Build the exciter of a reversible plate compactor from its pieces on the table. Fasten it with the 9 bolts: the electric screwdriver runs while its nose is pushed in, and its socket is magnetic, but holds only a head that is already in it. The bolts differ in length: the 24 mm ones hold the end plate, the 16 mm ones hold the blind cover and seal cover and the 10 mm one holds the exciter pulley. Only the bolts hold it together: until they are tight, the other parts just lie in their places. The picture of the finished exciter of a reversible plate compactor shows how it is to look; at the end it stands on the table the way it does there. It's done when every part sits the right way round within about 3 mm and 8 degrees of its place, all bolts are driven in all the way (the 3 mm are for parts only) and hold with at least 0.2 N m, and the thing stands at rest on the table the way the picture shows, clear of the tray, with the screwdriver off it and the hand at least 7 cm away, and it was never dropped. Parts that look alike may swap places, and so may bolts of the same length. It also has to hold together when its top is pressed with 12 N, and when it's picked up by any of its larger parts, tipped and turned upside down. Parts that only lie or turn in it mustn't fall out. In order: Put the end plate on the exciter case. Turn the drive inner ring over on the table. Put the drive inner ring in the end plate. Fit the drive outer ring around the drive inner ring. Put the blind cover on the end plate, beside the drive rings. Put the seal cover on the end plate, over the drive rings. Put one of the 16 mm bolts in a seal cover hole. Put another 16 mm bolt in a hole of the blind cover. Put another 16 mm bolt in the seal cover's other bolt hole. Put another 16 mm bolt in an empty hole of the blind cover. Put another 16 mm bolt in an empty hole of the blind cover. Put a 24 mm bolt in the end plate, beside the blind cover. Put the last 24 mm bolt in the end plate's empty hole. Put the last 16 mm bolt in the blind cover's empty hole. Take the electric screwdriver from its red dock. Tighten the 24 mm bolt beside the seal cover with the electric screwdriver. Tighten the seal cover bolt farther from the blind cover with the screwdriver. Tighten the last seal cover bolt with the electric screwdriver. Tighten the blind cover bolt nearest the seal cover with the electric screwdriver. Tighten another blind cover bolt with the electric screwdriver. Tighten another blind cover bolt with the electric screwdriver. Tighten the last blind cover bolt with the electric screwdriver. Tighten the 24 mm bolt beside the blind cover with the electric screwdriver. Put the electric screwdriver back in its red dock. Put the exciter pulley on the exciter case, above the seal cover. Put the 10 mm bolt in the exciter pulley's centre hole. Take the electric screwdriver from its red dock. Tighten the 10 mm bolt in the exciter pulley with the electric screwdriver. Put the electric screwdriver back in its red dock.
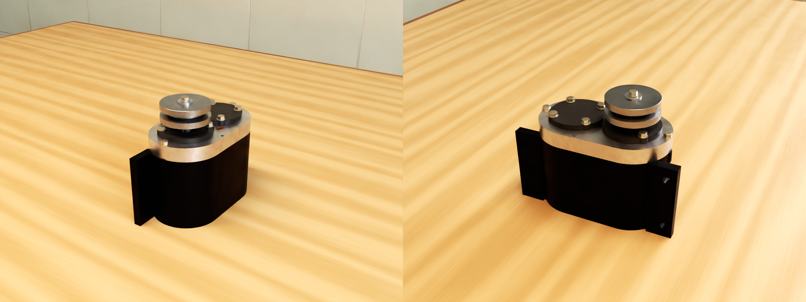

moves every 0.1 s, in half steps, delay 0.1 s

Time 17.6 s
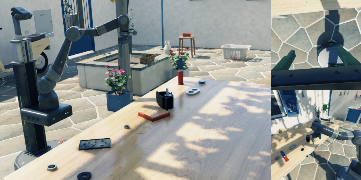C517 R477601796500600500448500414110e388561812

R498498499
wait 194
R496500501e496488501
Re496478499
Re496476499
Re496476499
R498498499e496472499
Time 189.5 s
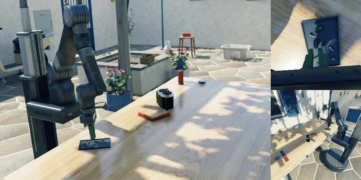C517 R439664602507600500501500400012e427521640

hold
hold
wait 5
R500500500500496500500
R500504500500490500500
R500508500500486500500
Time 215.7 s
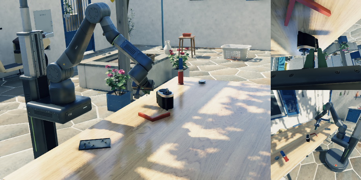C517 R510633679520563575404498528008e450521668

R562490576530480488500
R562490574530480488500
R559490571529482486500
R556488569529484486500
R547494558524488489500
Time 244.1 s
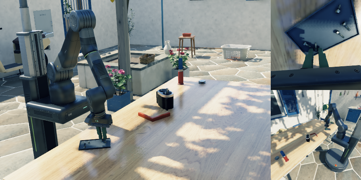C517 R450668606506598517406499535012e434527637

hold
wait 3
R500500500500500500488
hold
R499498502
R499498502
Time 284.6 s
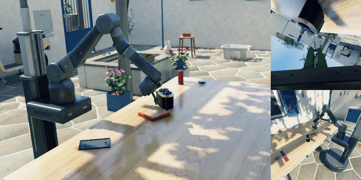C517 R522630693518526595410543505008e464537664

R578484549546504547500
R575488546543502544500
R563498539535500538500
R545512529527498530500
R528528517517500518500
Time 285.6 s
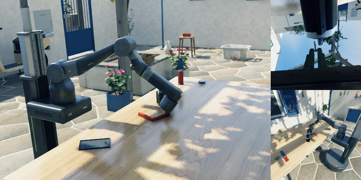C517 R542638706513494599401497513008e481565667

hold
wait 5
R498500501
R498502501
R496504501
R496504501
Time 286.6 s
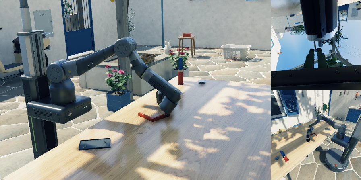C517 R542639706514494599401497514008e481566666

R498504501
R498502501
hold
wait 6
R499502498
hold
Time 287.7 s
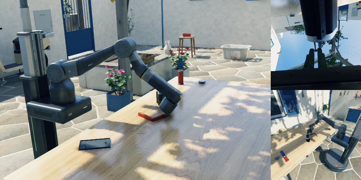C517 R542640706514493599401497514008e481567666

hold
R500498500
hold
R498498501
R498498499500500500500
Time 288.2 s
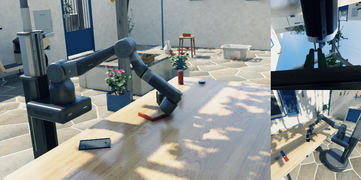C517 R542640706514494599401497514008e481567666

hold
hold
hold
hold
hold
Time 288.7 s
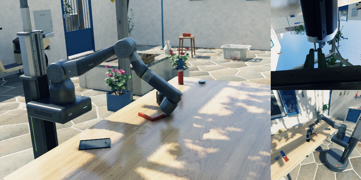C517 R542640706514494599401497514008e481567666

hold
R496504501
R496508501
R496510501
R498508499
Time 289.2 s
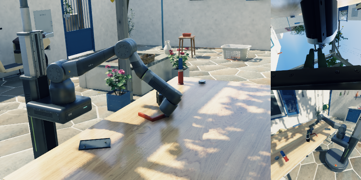C517 R542641706514494599401497514008e482568666

R498504499
R496502501500500500514
R496500501500500500504
hold
hold
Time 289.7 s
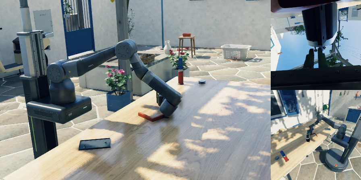C517 R542643706514494599401497514020e482569666

hold
hold
hold
hold
hold
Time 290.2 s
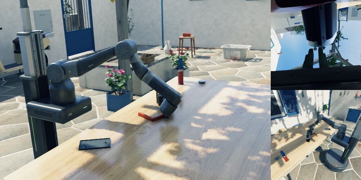C517 R542643706514494599401497514012e482569666

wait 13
R498484499
R497470497
R496456493496500495500
R491452490491500490500
R480458481482502480500
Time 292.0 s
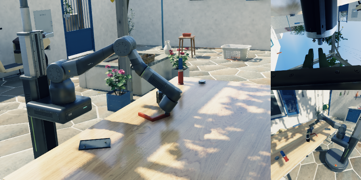C517 R542636705514495599401500514012e480564666

R469472469470502467500
R459488457461500457500
R452498453456498452500
R451506449453494449500
R450508447451490449500
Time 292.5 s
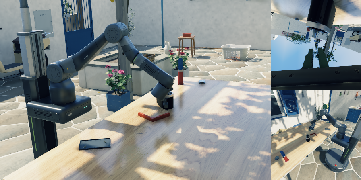C517 R532632695517522596408538508012e471546665

R452510447451486451500
R455510448449484452500
R453510449450480454500
R450506447448476456500
R453506449449474458500
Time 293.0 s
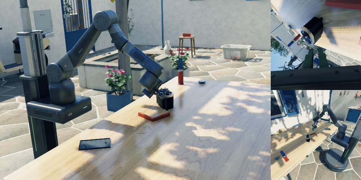C517 R518635679522558579439571465012e456527665

R455508450450470460500
R456510446449468464500
R454510444449464466500
R451512443452460468500
R452514439453458472500
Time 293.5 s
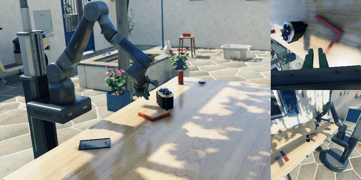C517 R507637665525579556477561424012e447518668

R451514437453456473500
R450512437454452477500
R447512436457450481500
R447510434458448483500
R448512433461446486500
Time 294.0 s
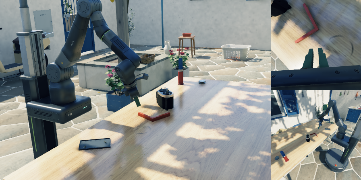C517 R494641648525591532527525407012e439513669

R449514435463444487500
R451516435464442491500
R451516435467440494500
R448520433470440496500
R448522431472438497500
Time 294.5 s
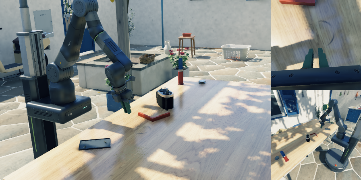C517 R479646628522597513577491437012e434512663

R447520434473438501500
R447518436474438503500
R446516438476438504500
R447516436478436504500
R450516437479436506500
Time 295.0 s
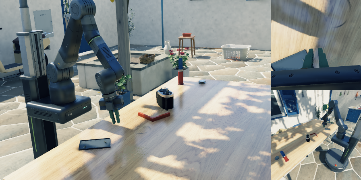C517 R466650612516599503598485487012e432514656

R450516439479438508500
R457518448481446507500
R466522458485458506500
R479534475491474505500
R491544490496488501500
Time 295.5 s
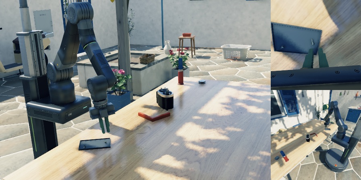C517 R455656597511599494593492537012e430518647

R498542499498496501500
R501530502
R501514502
hold
hold
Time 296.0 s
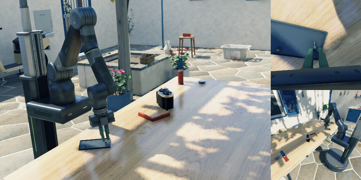C517 R454665596511599493591493540012e434524642

R499498502
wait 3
R499502502504502501500
R499506502507504504500
R498510501509504504500
R498510501507504502500
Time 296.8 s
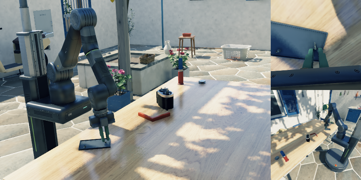C517 R454666597509600497592493538012e434525641

R497512503
R499512502
hold
R501500502500500500500
R499498502
